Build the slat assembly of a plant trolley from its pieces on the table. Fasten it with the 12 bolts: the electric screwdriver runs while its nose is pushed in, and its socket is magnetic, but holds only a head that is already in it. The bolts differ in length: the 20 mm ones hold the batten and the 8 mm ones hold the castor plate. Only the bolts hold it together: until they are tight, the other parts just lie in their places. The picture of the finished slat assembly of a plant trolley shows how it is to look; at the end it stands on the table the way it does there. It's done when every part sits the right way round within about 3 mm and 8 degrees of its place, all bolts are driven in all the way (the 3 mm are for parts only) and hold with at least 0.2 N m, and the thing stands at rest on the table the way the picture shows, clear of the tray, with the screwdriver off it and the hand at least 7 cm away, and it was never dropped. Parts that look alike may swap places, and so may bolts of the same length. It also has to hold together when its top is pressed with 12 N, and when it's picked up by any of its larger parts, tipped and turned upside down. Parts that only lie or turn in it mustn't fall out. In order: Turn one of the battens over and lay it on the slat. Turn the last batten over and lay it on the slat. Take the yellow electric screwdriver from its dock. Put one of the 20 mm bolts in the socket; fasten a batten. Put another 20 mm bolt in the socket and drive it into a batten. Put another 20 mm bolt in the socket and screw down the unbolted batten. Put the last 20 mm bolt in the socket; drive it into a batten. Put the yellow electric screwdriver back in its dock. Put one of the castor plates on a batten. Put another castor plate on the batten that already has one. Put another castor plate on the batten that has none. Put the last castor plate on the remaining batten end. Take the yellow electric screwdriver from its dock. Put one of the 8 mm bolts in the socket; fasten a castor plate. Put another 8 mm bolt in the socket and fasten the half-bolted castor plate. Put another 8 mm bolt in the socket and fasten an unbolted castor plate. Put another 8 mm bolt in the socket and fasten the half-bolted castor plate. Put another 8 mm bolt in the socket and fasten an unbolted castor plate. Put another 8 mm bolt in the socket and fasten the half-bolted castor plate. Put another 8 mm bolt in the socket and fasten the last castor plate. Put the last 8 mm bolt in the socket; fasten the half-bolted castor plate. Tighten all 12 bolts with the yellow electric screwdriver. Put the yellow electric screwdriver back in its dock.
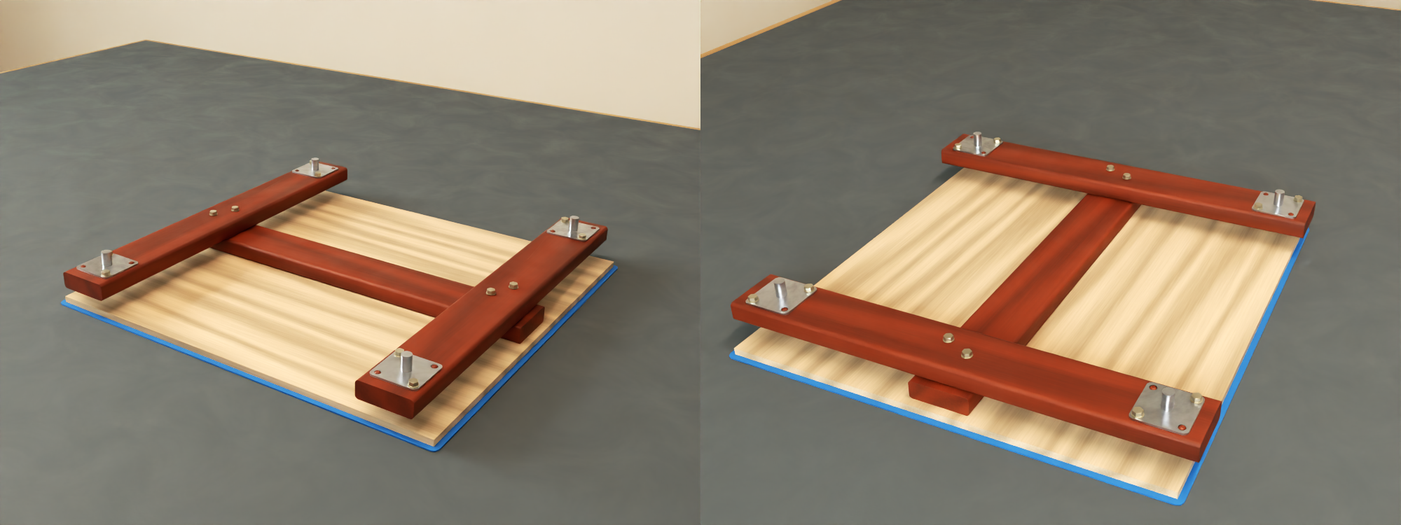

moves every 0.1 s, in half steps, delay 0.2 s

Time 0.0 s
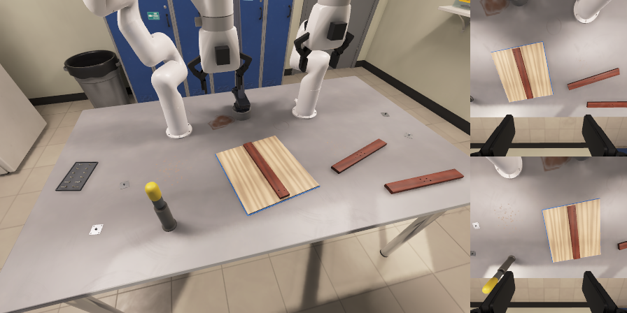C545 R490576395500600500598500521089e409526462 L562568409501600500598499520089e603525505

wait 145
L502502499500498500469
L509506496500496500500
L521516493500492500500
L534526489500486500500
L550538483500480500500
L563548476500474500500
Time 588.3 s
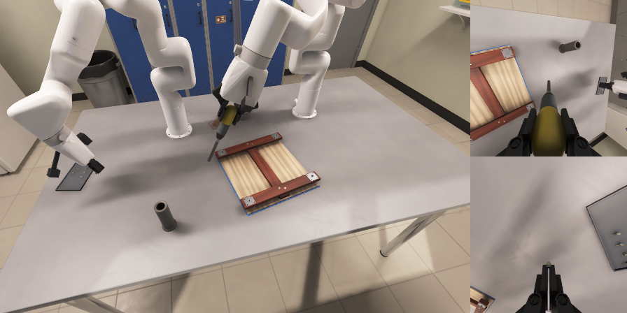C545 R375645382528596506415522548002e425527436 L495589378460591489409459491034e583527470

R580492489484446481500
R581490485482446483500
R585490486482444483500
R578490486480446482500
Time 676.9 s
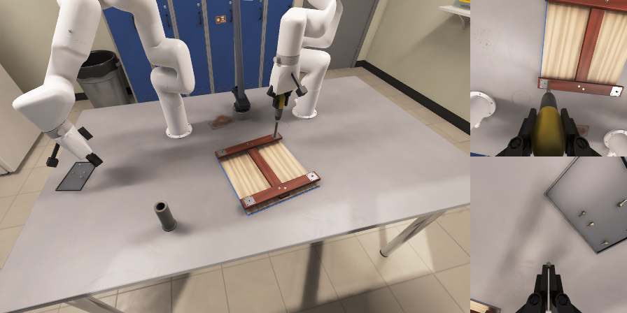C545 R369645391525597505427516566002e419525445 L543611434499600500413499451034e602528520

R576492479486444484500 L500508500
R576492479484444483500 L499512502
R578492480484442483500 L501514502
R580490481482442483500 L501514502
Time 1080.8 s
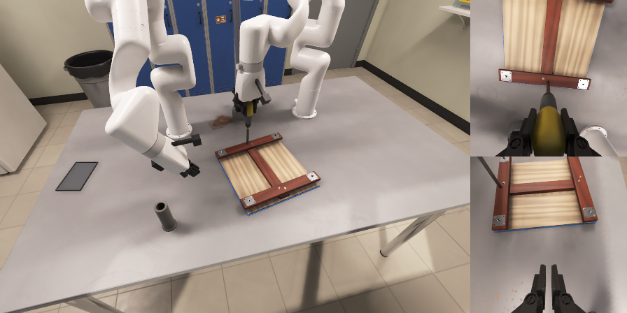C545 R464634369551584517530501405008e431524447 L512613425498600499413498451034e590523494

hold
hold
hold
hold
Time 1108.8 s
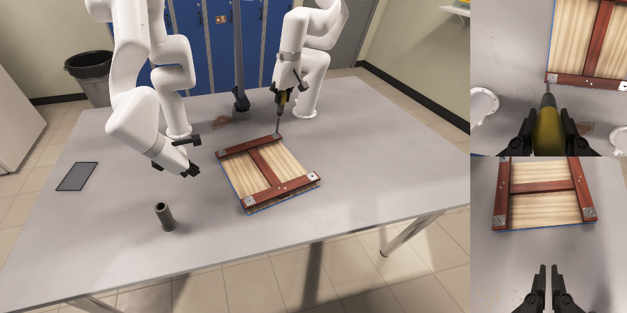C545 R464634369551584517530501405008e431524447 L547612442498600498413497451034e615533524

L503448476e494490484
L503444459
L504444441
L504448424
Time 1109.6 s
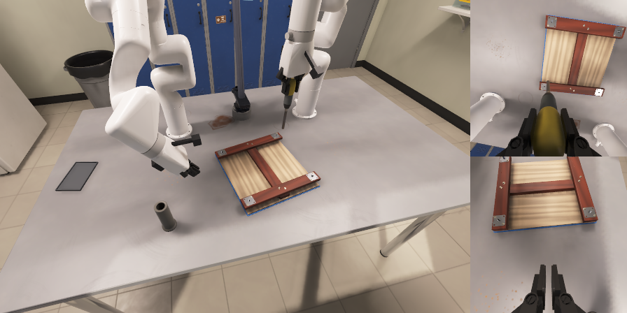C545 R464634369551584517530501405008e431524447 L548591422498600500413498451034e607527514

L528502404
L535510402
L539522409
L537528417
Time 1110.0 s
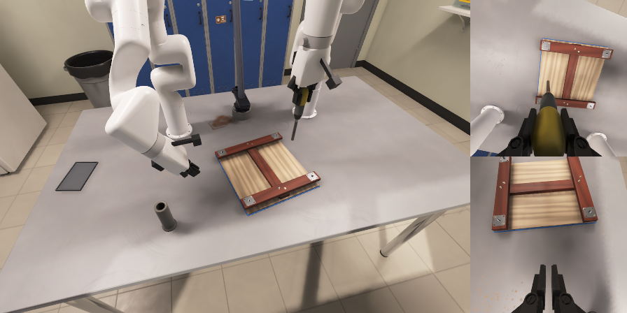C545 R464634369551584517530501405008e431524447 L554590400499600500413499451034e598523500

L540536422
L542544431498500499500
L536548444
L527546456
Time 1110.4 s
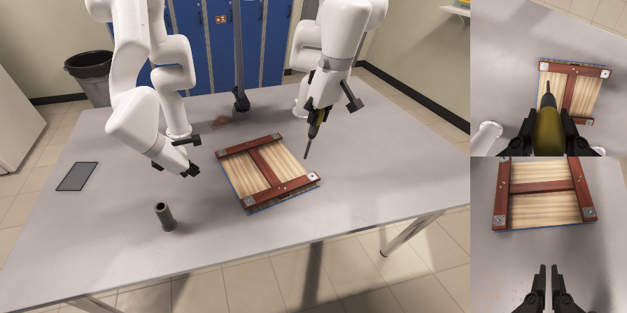C545 R464634369551584517530501405008e431524447 L563597383499600500413499451034e591523486

L516540471
L510534486
L503526497
L502518499
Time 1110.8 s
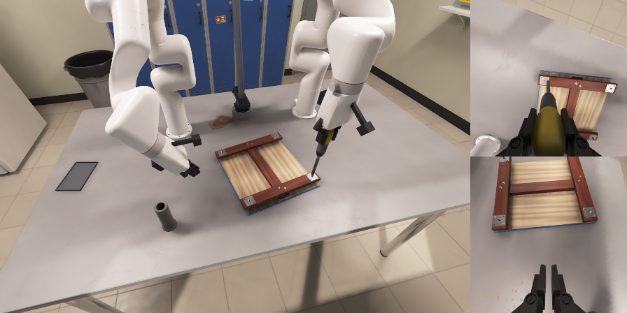C545 R464634369551584517530501405008e431524447 L568607374499600499413499451034e588525478

L500508500
L500504500
hold
hold
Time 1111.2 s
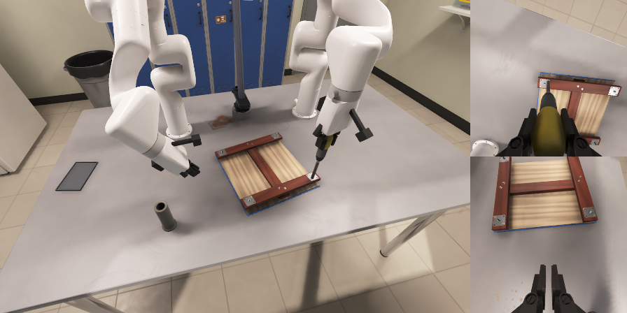C545 R464634369551584517530501405008e431524447 L569610374499600499413499451034e587525476

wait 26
L500500500
hold
L500502500
L498504499
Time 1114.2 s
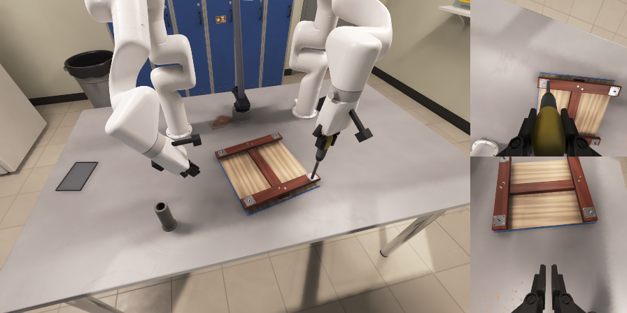C545 R464634369551584517530501405008e431524447 L569611374499600499413498451034e587525476

L498504499
L498502499
hold
L501500498
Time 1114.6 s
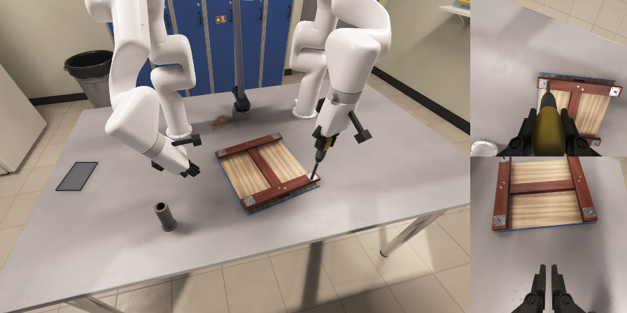C545 R464634369551584517530501405008e431524447 L568612374499600499413499451034e587525476

L502500499
L504500501
L503500503
L501500504
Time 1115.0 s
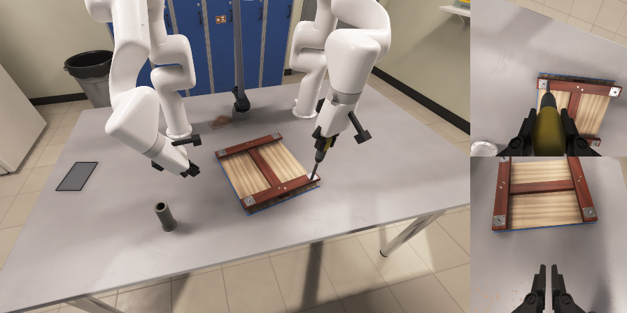C545 R464634369551584517530501405008e431524447 L568612373499600499413498451034e587525476

L497500503500500500500
L496500501
L497500497
L499500496
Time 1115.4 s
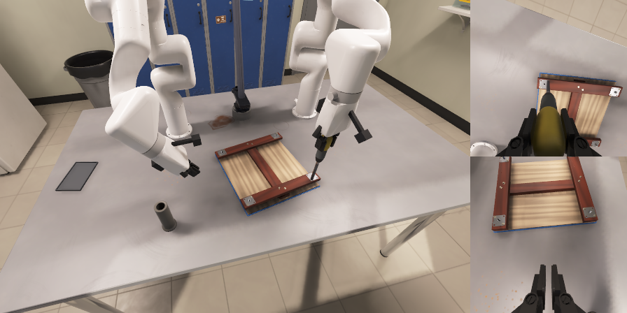C545 R464634369551584517530501405008e431524447 L569612374499600498413498451034e587525477

L502500499
hold
L501500504
L499502502
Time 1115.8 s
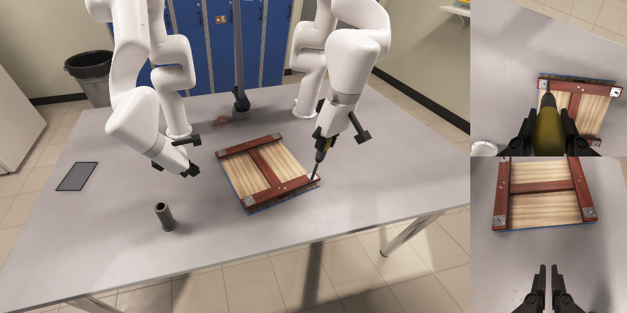C545 R464634369551584517530501405008e431524447 L569612374499600499413499451034e587525476

L499508502
L500512500
L500514500
L502514501
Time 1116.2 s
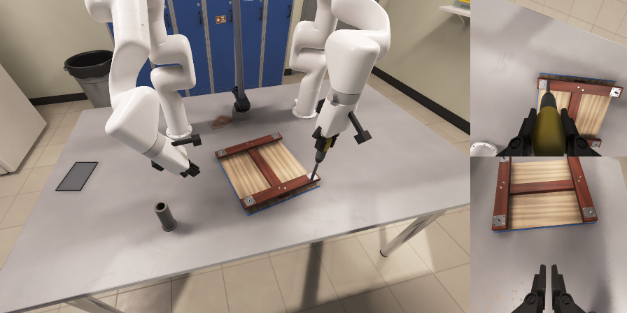C545 R464634369551584517530501405008e431524447 L569612374499600499413498451034e587525476

hold
hold
hold
hold
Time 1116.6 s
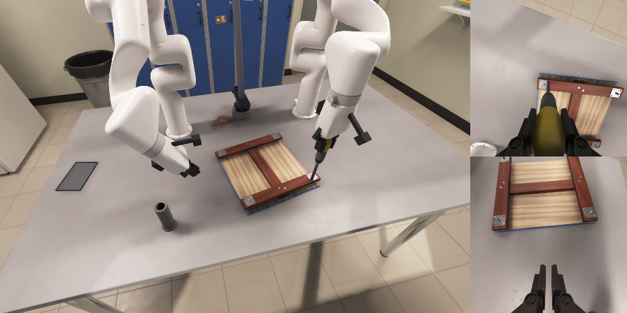C545 R464634369551584517530501405008e431524447 L569613374498600499413498451034e587525476

hold
hold
hold
hold
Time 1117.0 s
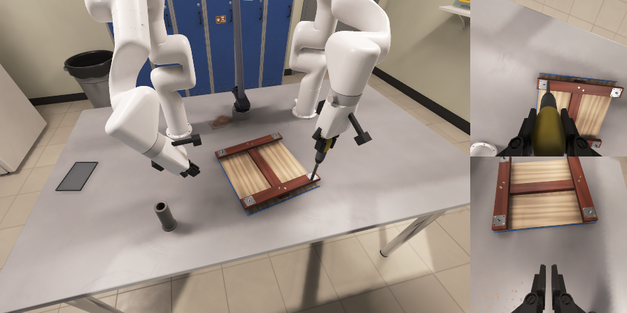C545 R464634369551584517530501405008e431524447 L569613374498600499413498451034e587525476

hold
hold
hold
hold
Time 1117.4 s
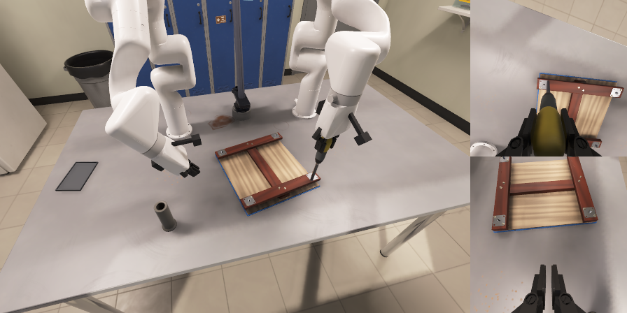C545 R464634369551584517530501405008e431524447 L569613374498600499413498451034e587525476

hold
hold
hold
hold
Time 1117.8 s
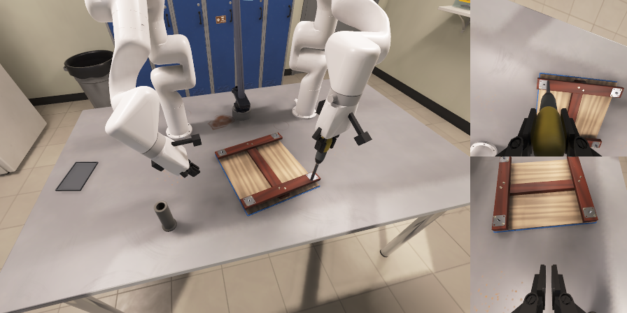C545 R464634369551584517530501405008e431524447 L569613374498600499413498451034e587525476

hold
hold
hold
hold
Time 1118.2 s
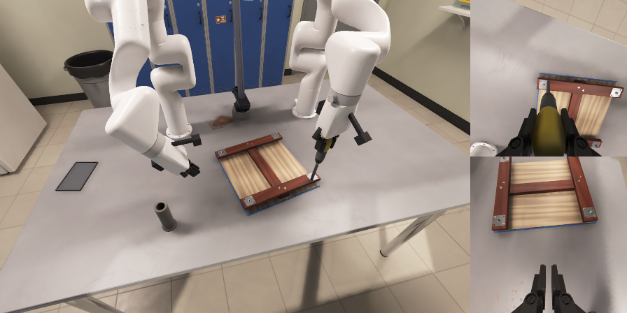C545 R464634369551584517530501405008e431524447 L569613374498600499413498451034e587525476

hold
hold
hold
hold
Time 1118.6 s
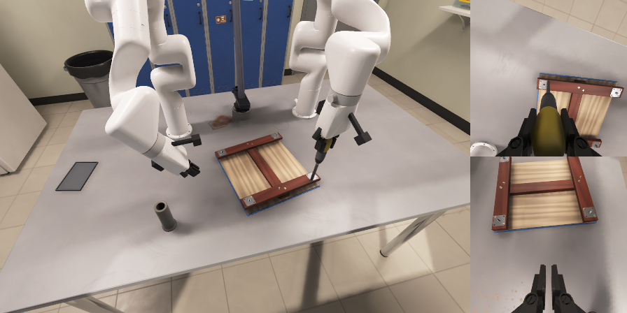C545 R464634369551584517530501405008e431524447 L569613374498600499413498451034e587525476

hold
hold
hold
hold
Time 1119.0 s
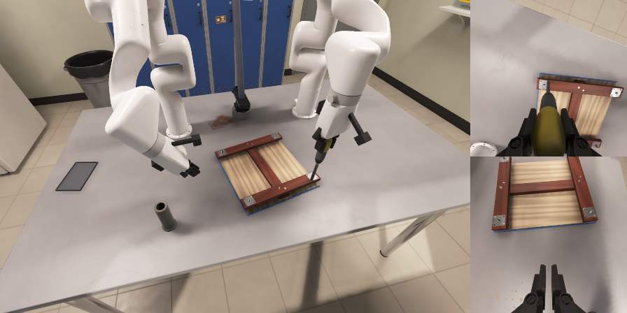C545 R464634369551584517530501405008e431524447 L569613374498600499413498451034e587525476

hold
hold
hold
hold
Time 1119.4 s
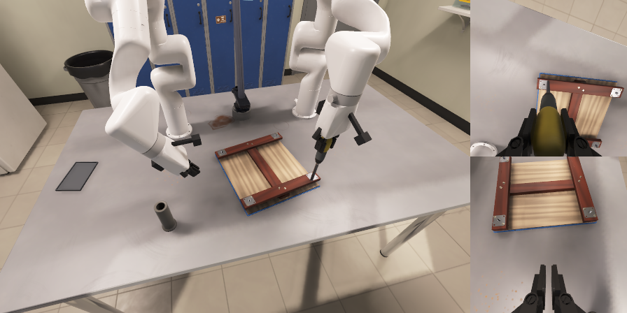C545 R464634369551584517530501405008e431524447 L569613374498600499413498451034e587525476

hold
hold
hold
hold
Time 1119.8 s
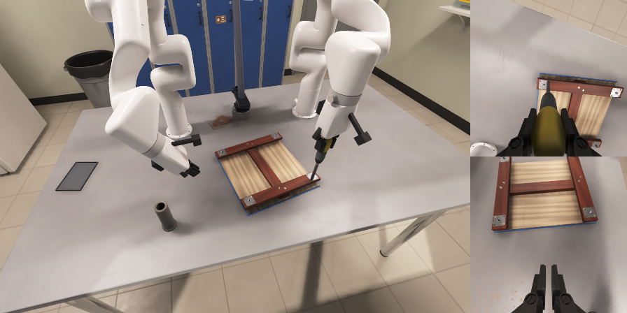C545 R464634369551584517530501405008e431524447 L569613374498600499413498451034e587525476

hold
hold
hold
hold
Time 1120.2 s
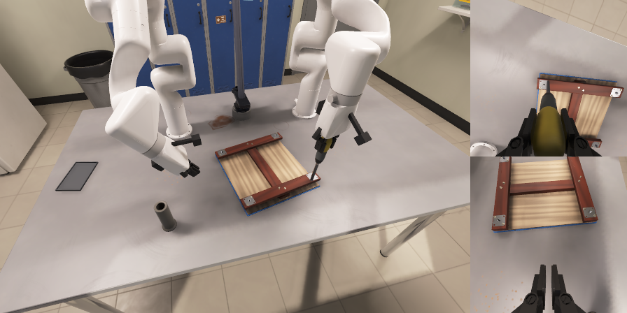C545 R464634369551584517530501405008e431524447 L569613374498600499413498451034e587525476

hold
hold
hold
hold
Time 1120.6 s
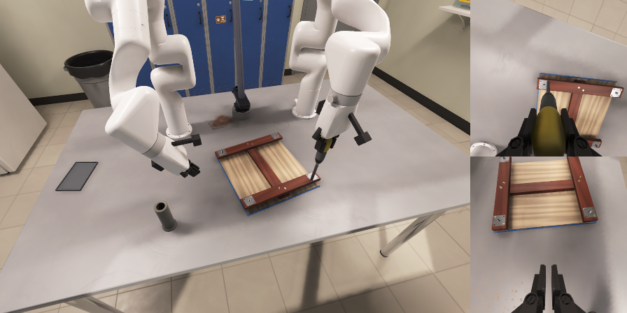C545 R464634369551584517530501405008e431524447 L569613374498600499413498451034e587525476

hold
hold
hold
hold
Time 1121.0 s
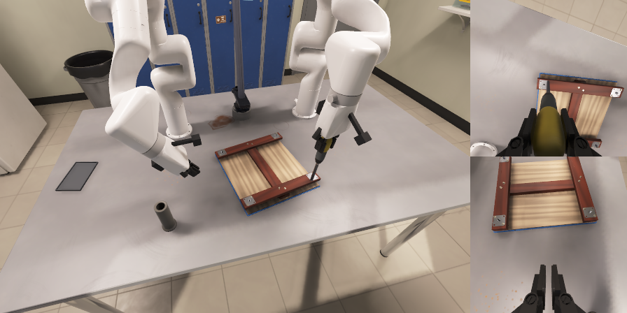C545 R464634369551584517530501405008e431524447 L569613374498600499413498451034e587525476

hold
hold
hold
hold
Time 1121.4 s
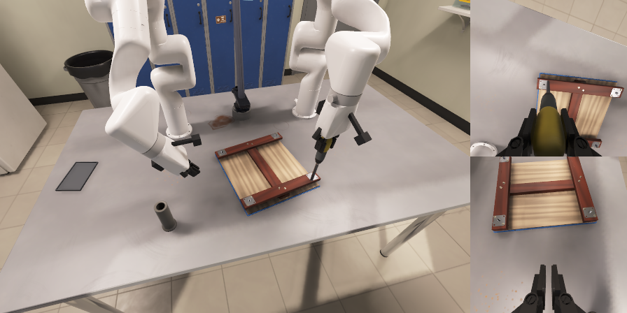C545 R464634369551584517530501405008e431524447 L569613374498600499413498451034e587525476

hold
hold
hold
R500500500500500500540
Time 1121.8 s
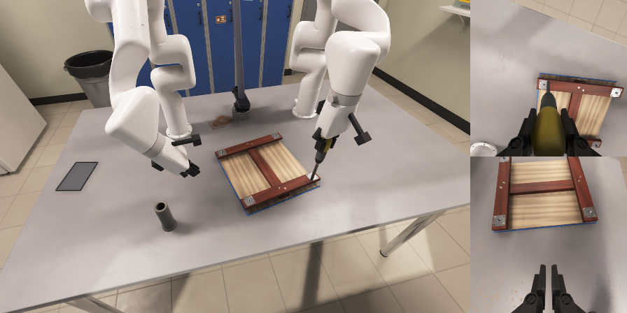C545 R464634369551584517530501405008e431524447 L569613374498600499413498451034e587525476

R502498501502502501540 L499510502
R506496500506506500540 L499508502
R515492498512512501540 L499504502
R525490499522518502533 L499500502
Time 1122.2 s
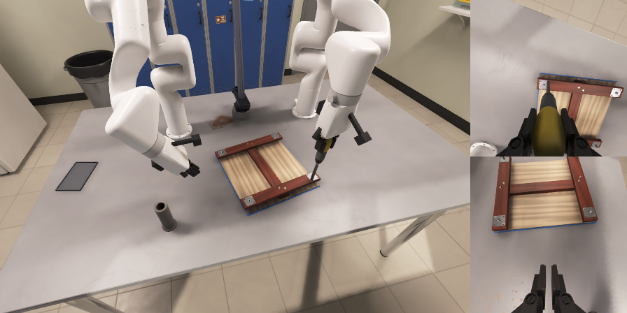C545 R464634369551584517529501404009e431524447 L569613374498600499413498451034e587525476

R536484497531524502500 L499492502
R545482496538532504500 L500480500
R549480495544536506500 L496462499
R553480496547538509500 L490448499502502501500
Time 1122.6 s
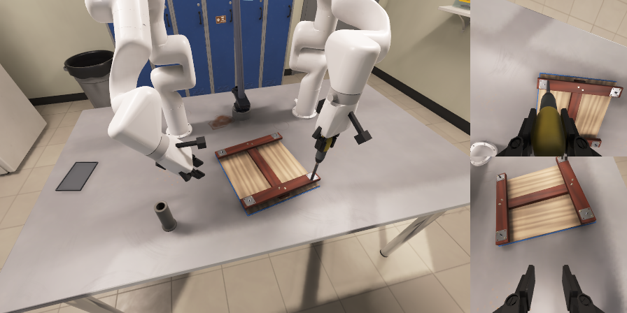C545 R470632369553582523516517403044e432525444 L569612374499600499413498451034e587525476

R553478496549536511500 L476454506502508501500
R552478498549534511500 L458460509500516500500
R551480495550536514500 L437466510500522500500
R551478495548534515500 L422478512500526500500
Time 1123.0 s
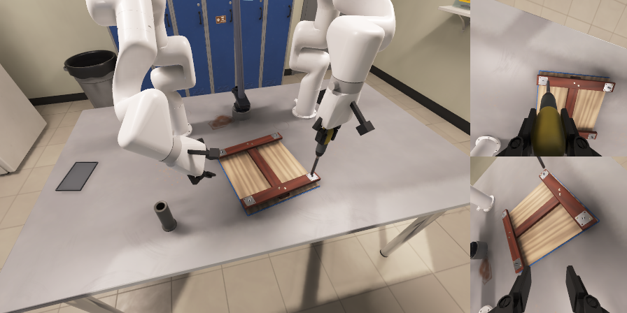C545 R481627367555575535488549414050e435527437 L566604374498600499412498453034e588525478

R551480495549532518500 L417490515502528501500
R549480495549530520500 L428494513500524500500
R551480497550528520500 L450500509500518500500
R551478495550528522500 L464504509500512500500
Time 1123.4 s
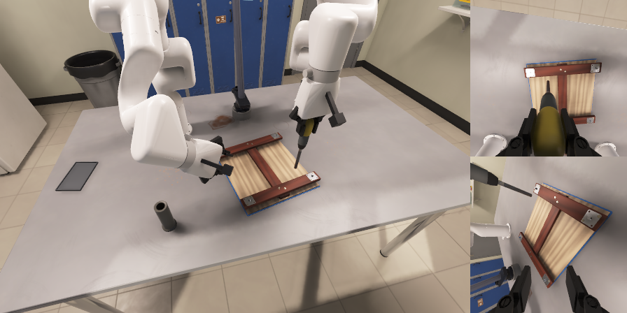C545 R492622366557567547461573443050e438530429 L550599377498600500404498471034e585525477

R549480495549526524500 L482506505500506500500
R549478497549524526500 L496506501
R551480497550524528500
R551482495548522528500
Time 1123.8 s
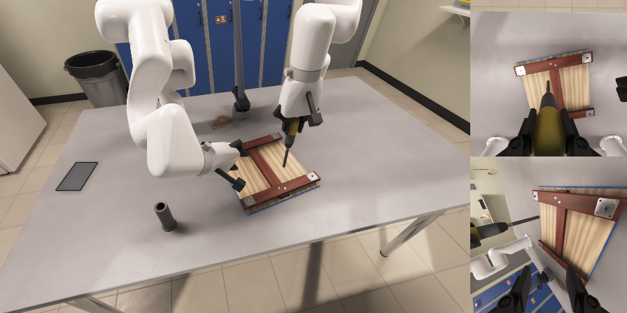C545 R503618365558557558440578483050e443535421 L542600379498600500402498480034e584525477

R549482495548520530500 L500498500
R551480497550520530500
R552476498549518532500
R549476495549514534500
